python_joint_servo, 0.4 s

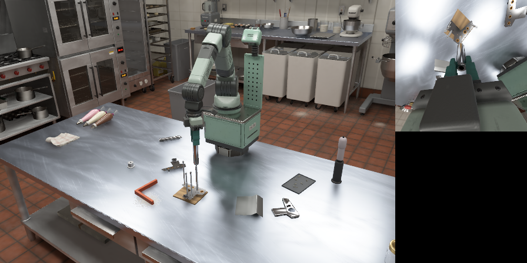R joints -23 29 -11 102 7 50 48, 462 90 278, 0 0 -100, -63 -77 0, 24. Camera 1507 891 947, -72 -54 -43, -59 81 -4
arm.servo_j([-0.405, 0.504, -0.198, 1.783, 0.121, 0.870, 0.840])
arm.gripper.move(0.024)

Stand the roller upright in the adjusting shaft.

arm.servo_j([-0.403, 0.519, -0.196, 1.785, 0.125, 0.853, 0.838])
arm.gripper.move(0.000)
